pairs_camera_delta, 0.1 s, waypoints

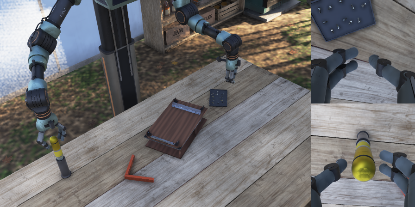R -428 160 1507, 8 77 63, 68 -51 53, 49, tips 0 -34 145, 12 33 146, -12 33 146. L 407 -134 1894, 16 68 72, 49 -69 54, 16, tips 0 17 146, 12 -16 147, -12 -16 147. Base. Camera 2012, -8 -77 -63

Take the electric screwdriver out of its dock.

R: position x=+5 y=+42 z=+34 rotation rx=+0.0 ry=+0.4 rz=+0.3 grip=+1 thumb thumb_x=+0 thumb_y=+0 thumb_z=+0 index index_x=+0 index_y=+0 index_z=+0 middle middle_x=+0 middle_y=+0 middle_z=+0 | L: position x=-1 y=+0 z=+0 rotation rx=+0.3 ry=+0.0 rz=+0.0 grip=+1 thumb thumb_x=+0 thumb_y=+0 thumb_z=+0 index index_x=+0 index_y=+0 index_z=+0 middle middle_x=+0 middle_y=+0 middle_z=-1 | base forward=+0 left=+1 turn_left=+0.0
